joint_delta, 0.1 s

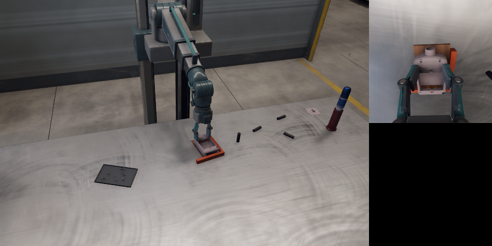R joints -1 78 77 54 1 -73 -9, 646 13 52, 8 1 -100, -17 99 0, 49. Torso joints 671. Base. Camera 1572 -325 888, -76 21 -62, 26 97 1

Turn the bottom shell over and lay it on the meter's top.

R499489505505497495502498 T499
